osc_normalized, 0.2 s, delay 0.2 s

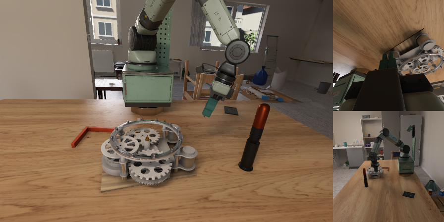R 392 199 914, -10 -25 -96, 93 -36 0, 6. Camera 930 -52 1158, -90 16 -40, 15 99 6

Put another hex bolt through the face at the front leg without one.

[0.229, -0.189, -0.013, -0.135, 0.058, -0.087, 0.99]
